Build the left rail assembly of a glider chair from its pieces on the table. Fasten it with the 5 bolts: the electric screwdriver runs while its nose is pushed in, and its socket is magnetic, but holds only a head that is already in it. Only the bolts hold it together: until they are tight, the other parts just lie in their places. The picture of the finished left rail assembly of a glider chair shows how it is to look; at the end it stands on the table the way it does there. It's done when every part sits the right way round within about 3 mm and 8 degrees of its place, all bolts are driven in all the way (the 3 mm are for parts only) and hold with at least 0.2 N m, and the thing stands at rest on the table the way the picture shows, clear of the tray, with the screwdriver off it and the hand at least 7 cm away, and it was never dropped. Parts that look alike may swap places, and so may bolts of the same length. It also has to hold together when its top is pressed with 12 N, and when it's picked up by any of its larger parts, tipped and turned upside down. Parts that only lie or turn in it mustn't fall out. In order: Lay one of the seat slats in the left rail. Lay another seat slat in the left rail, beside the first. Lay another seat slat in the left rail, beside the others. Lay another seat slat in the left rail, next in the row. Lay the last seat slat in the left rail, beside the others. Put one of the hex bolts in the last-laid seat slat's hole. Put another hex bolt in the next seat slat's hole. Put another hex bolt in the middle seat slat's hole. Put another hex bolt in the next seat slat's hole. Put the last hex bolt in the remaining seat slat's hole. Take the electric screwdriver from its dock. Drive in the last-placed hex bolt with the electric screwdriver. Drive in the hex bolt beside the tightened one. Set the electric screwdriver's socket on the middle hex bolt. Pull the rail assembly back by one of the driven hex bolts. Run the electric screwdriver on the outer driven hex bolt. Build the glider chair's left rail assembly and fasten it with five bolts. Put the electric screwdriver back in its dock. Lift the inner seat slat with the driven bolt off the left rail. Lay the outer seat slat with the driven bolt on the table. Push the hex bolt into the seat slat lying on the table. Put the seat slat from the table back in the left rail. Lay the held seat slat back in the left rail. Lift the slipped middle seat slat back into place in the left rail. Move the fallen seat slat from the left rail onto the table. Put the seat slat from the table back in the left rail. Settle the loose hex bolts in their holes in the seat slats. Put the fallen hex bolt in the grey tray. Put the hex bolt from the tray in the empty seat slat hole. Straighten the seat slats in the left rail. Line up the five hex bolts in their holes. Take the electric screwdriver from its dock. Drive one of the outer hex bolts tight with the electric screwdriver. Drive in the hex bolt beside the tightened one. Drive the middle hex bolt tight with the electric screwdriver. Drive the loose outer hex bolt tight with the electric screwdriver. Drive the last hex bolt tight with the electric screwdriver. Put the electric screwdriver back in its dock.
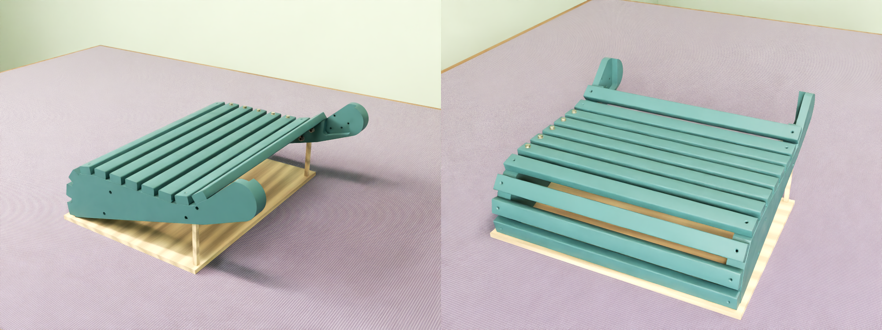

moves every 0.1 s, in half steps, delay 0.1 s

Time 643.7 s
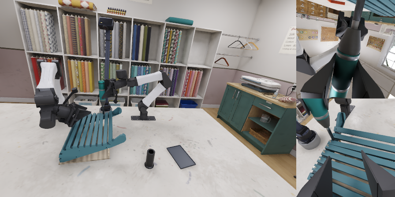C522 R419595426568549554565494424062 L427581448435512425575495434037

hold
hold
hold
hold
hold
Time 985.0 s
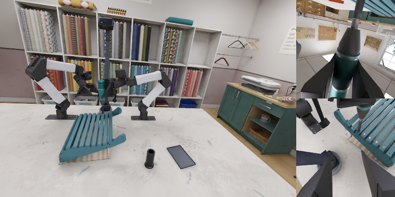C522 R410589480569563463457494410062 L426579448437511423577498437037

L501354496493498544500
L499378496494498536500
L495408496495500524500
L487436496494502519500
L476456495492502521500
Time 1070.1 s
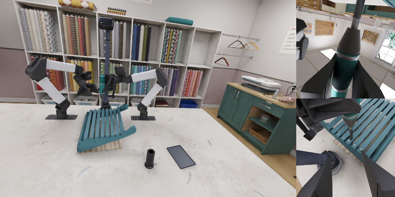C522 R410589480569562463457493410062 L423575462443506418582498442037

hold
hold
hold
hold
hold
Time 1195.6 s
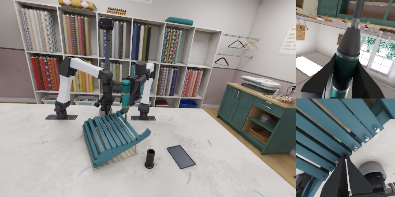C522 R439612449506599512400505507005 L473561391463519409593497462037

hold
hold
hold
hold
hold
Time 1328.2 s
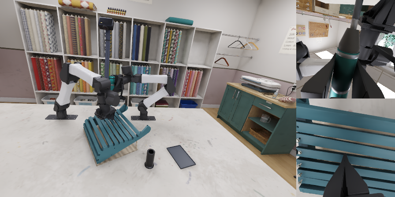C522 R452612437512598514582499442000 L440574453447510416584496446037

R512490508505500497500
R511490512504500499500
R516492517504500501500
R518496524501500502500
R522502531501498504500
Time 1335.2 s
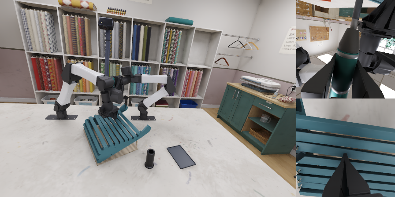C522 R456612439512599509581496441000 L441576453447513416584491446037

hold
hold
hold
hold
hold
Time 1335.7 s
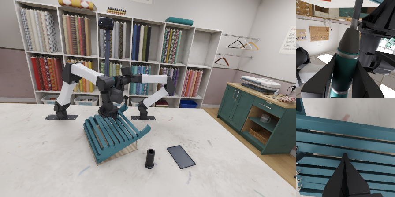C522 R456612439512599509581496441000 L441576453447513416584491446037

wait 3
R505496504501498496500
R517476499501500488500
R526460497499500481500
R532448497501500475500
R530440496499500475500
R520440495
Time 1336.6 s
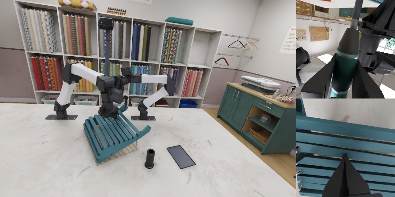C522 R456611439513599510581495441000 L441576453447513416584491446037

R510442495497500482500
R502448494
R498456493
R493462494
R492466493498500493500
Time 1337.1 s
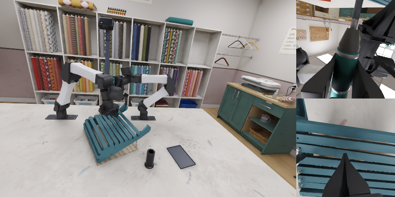C522 R458608439518598509580491441000 L441576453447513416584491446037

R489470495
R488474497499498498500
R490478499499498498500
R490478499
hold
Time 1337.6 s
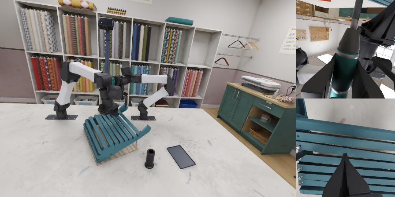C522 R457606438519598509580490441000 L441576453447513416584491446037

hold
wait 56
L494462498501498517500
L494436500500500521500
L493410502501500523500
L493400502501500525500
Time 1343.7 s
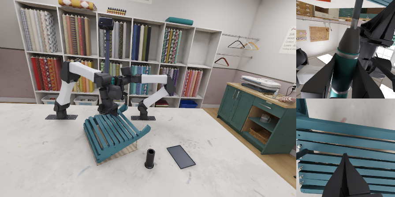C522 R456606438518598509580491441000 L441577453447513416584491446037

L491398502
hold
hold
hold
hold
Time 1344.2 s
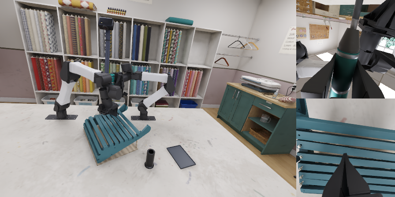C522 R456606438518598509580490441000 L440570453446512416584493446037

hold
L496448501
hold
R495484494499500498500
R497496489498504501500
R498504485499506504500
R498504485498506506500
R498504485
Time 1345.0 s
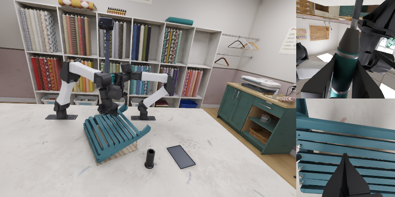C522 R456606438518598509580491441000 L441571453447513416583492445037

hold
hold
hold
hold
hold
hold
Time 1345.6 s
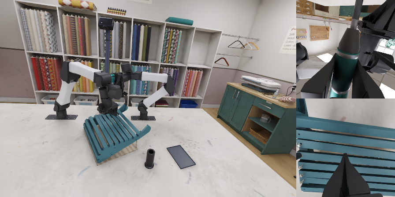C522 R456606437518598508580491440000 L441571453447513416583492445037

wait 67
R500506494499502502500 L493444502501500525500
R501494502494494498500 L488430513498502529500
R501482511492484493500 L479412529497508532500
R499482518488472492500 L468396557494520534500
R495484524486458490500 L459382584494528536500
R491484531483448489500 L456368606493536538500
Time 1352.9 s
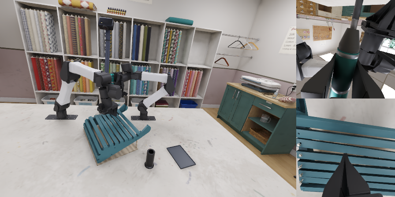C522 R456605438518598508581490442000 L439570457443512419581491442037

R490482533481440486500 L460362622495540538500
R488482534481436486500 L471364627498542537500
R487480531479434487500 L483372622501540534500
R486482527479432487500 L495384601504532530500
R486484527479432487500 L503398576506522529500
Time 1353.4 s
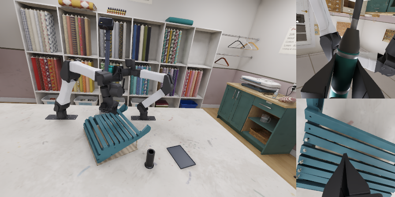C522 R455605443520598507593484466000 L431559478422504438562491422037

R484486525479432487500 L506414543
R482486524479432487500
R483486522479432487500
R484488520479432487500
R484488518479432487500
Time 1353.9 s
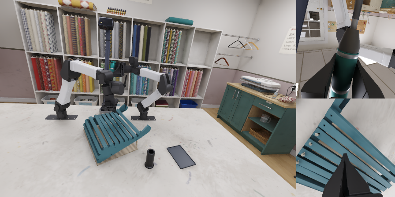C522 R453604447522597506598479499000 L431554488415500447552489415037

R485490516479432487500 L505442497515498521500
R485490514477432487500
R486492513476432489500
R486492513476432489500
R488494511476432489500
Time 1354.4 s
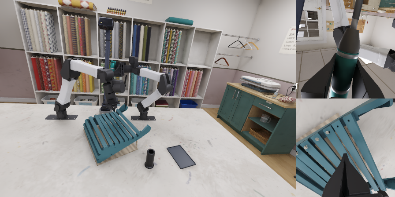C522 R451604450523597506592476532000 L431554488416500446553489416037

R489494509476432489500
R490494507478432489500
R490494507479432487500
R490492505479432487500
R492492506477432487500
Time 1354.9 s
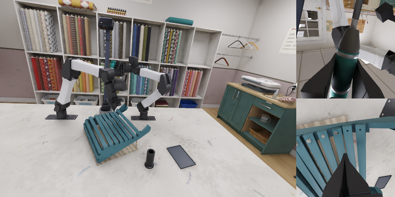C522 R450604452525597505575477562000 L431553488416500446554489416037

R494492505477432487500
R496494505477432487500
R497496503476432489500
R498496501476432489500
R498496499476432489500
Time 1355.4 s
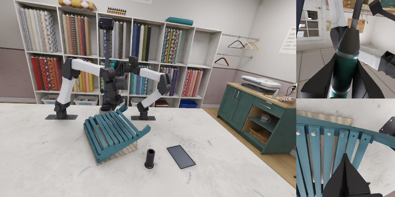C522 R449605454527596505550481584000 L431553488416500446554489416037

R500494500476432489500
R502492499477432487500
R504492499477432487500
R504492499479432487500
R506494500479434487500
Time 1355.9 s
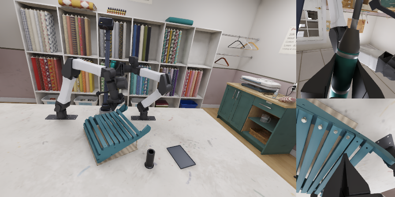C522 R448606454528596505520489597000 L431553488416500446554490416037

R506496500478438489500
R506502500482448491500
R506506502484458491500
R504510499
R505508497
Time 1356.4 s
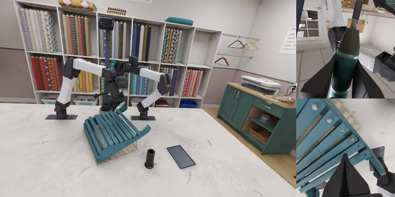C522 R449607455529595506490496599000 L431553488416500446554490416037

hold
hold
hold
hold
hold
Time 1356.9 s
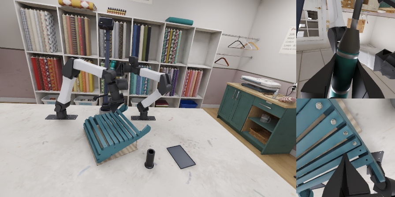C522 R449610455529595506484499599000 L431553488416500446554490416037

R502490501
hold
hold
hold
hold
hold
hold
hold
hold
hold
hold
hold
hold
hold
hold
hold
hold
L502448499
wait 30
R500492500497498495500
R500502500498498499500
R501516498501500504500
R501524498502500507500
R501528498502500509500
R498532499
R498534501501500511500
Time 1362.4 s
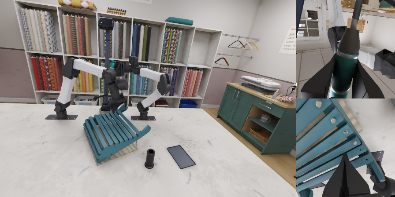C522 R449610455529595506483499599000 L431553488416500446553490416037

R496532501501500511500
R491530502501500511500
R489534501500500513500
R485538500502500515500
R476532497500500515500
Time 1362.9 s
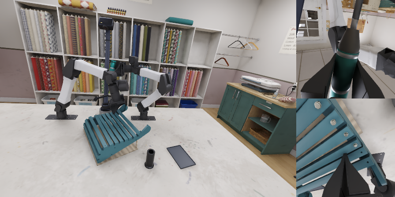C522 R449612455528596506483498599000 L431553488416500446553490416037

R465526492499500516500
R459524492499500518500
R454524493498502520500
R448524491498502522500
R444524492497502524500
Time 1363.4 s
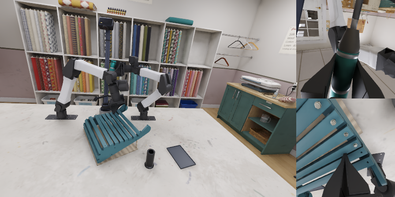C522 R449612454527596506484498599000 L431553488416500446553490416037

R438524490498502527500
R434524491498502529500
R430524490497502530500
R426526489497502532500
R428526489
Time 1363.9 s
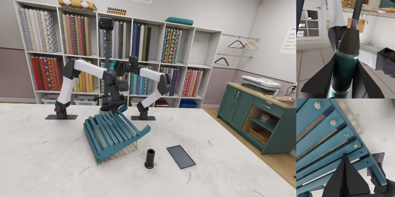C522 R449612454527596506484499599000 L431553488416500446553490416037

hold
hold
hold
hold
hold
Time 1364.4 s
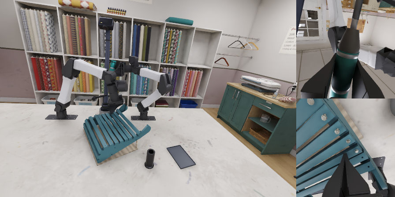C522 R445612453523597505484499599000 L431553488416500446553490416037

hold
hold
hold
hold
hold
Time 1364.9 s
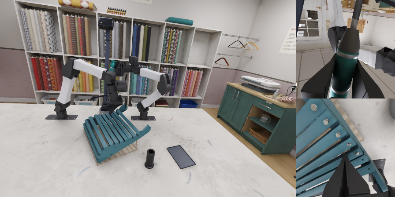C522 R444612453521598505484499599000 L431553488416500446553490416037

hold
hold
hold
hold
hold
